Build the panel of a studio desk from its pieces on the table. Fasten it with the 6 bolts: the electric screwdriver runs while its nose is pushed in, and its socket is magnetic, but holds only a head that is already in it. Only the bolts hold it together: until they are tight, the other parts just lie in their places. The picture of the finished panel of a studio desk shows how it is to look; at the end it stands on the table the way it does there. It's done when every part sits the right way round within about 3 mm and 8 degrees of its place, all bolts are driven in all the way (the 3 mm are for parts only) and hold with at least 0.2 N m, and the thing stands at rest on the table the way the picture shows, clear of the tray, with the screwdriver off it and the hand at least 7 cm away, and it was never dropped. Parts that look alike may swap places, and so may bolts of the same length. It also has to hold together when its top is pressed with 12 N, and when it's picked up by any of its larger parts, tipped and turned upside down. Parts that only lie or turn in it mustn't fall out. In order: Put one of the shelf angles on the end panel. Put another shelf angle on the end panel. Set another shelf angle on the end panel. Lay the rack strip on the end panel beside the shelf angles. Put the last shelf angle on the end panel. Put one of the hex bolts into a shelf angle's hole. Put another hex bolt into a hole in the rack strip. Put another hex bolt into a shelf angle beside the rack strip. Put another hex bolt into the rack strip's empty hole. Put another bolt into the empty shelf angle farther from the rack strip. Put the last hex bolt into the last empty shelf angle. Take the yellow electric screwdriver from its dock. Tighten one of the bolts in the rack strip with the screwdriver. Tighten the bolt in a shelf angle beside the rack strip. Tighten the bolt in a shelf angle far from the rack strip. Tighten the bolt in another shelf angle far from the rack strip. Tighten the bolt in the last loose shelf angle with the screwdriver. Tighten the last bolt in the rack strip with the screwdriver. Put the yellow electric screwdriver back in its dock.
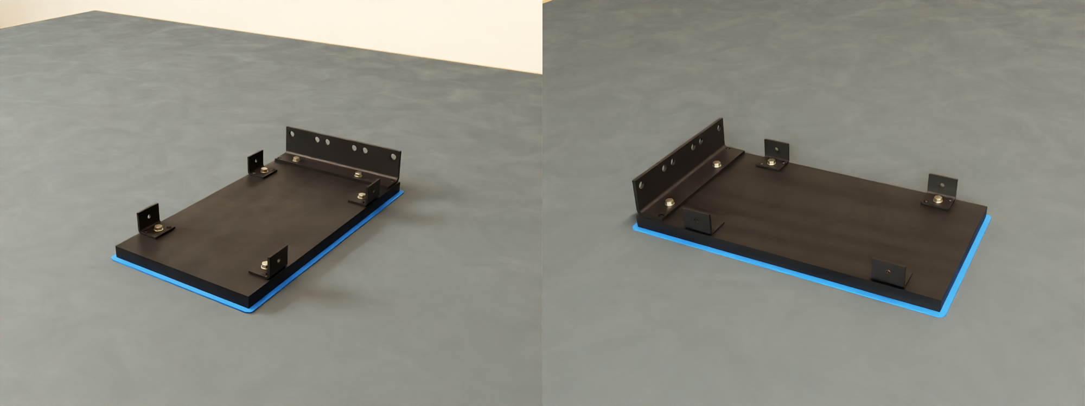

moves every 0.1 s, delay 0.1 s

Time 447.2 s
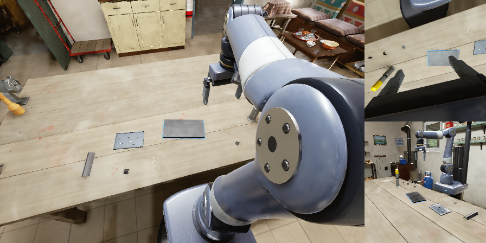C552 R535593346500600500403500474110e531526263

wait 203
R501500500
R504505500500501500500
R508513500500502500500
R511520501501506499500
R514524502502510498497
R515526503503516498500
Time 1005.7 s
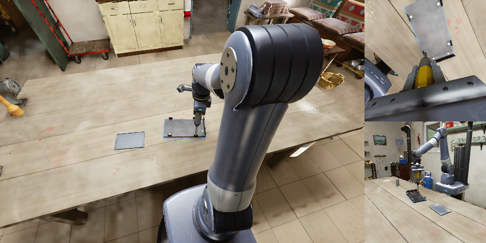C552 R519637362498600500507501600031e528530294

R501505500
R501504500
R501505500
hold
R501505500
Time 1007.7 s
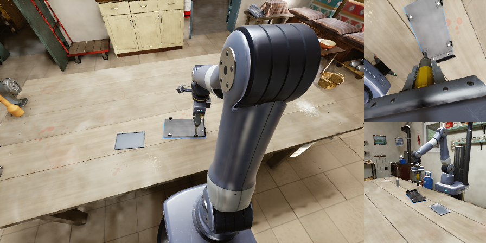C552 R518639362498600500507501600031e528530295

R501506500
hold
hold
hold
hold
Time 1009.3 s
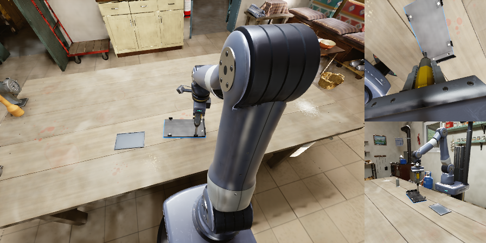C552 R518639362498600500507500600031e528530295

R501488498
hold
hold
R500499500
hold
hold
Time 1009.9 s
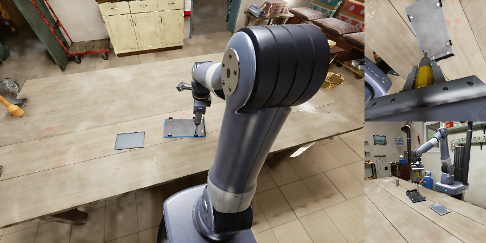C552 R518635361499600500507500600031e528529292

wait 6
R500498500
R498493500
R493488500
R482489501
R470493502
R459496501
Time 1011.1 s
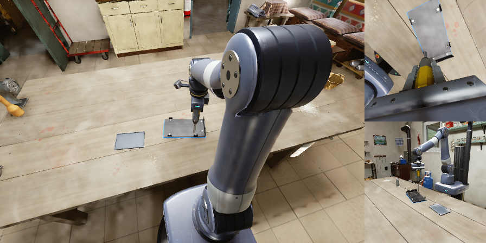C552 R514632362499600500507500600031e528529291

R453497500
R453499500
R459502500
R468504498
R477507497
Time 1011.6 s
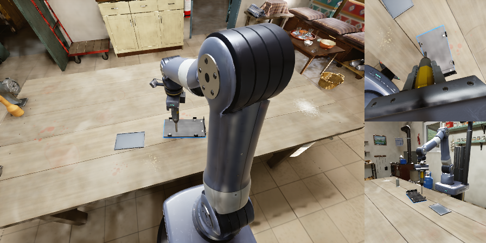C552 R491632362499600500507500600031e520531294

R488509498
R496511499
R501507500
hold
hold
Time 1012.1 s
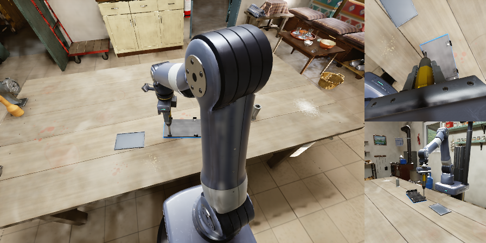C552 R484636361499600500507500600031e517532297

hold
hold
hold
hold
hold
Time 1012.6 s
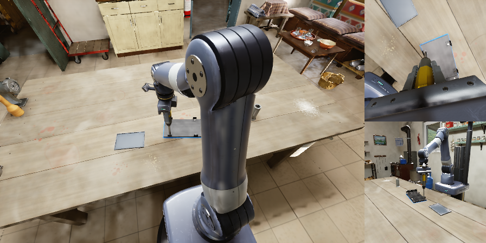C552 R484636361499600500507500600031e517532298

hold
hold
hold
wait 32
R501502500
R501503500
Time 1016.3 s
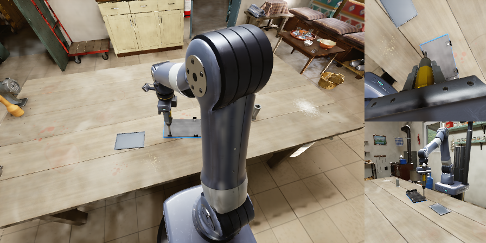C552 R484636361498600500507500600031e517532298

R501504500
R501504500
R500504499
R500504500
R501505499
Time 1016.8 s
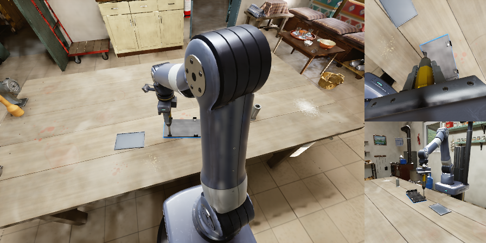C552 R484637361499600500507500600031e517532298

hold
R501504500
hold
R501505500
hold
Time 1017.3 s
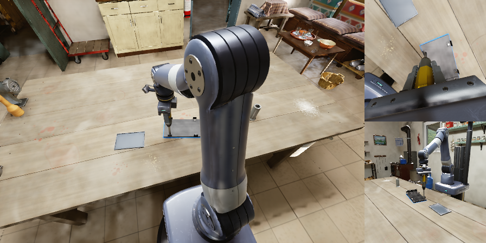C552 R484638361499600500507500600031e517532299

R501505500
hold
R501506500
hold
hold
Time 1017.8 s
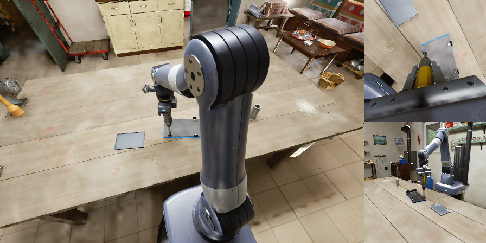C552 R484638361499600500507500600031e516532299

hold
hold
hold
hold
R501506500
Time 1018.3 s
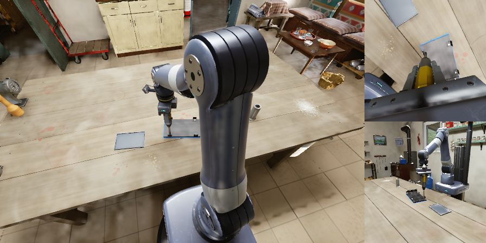C552 R484638361499600500507500600031e516532299

hold
hold
hold
hold
hold
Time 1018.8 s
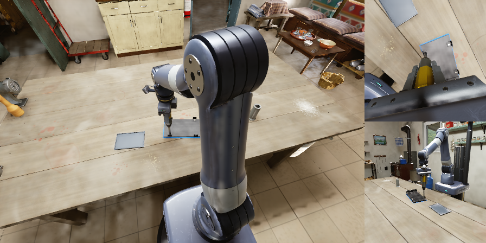C552 R484639361499600500507500600031e516533299

hold
hold
R500506500
hold
hold
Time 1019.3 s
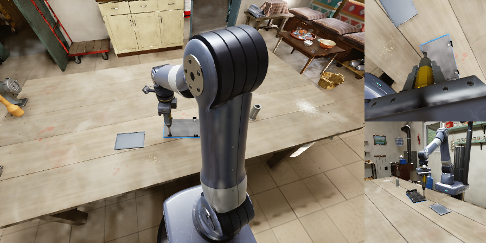C552 R484639361499600500506500600031e516533299

R501505500
hold
hold
hold
hold
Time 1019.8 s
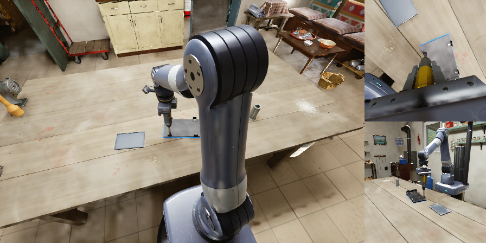C552 R484639361499600500507500600031e516533299

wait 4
R501502500
R501493499
R501488499
R501491499
hold
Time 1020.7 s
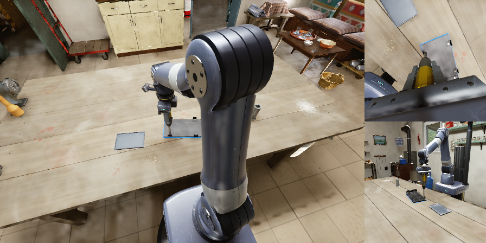C552 R484636361499600500507500600031e517532297

hold
hold
hold
hold
hold
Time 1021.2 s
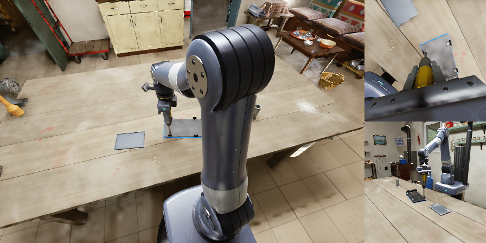C552 R484635361499600500507500600031e517532297

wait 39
R501496501
R500490502
R500487509501500500500
R501491520
R501496529
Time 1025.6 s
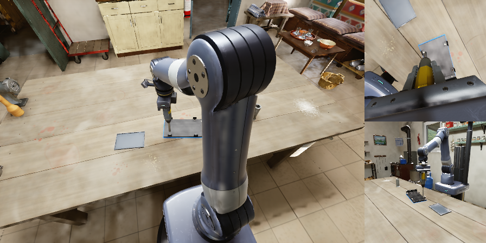C552 R484632364499600501507499600031e518532297

R500498534
R499498534
R499498533500500500500
R500500527
R501506518
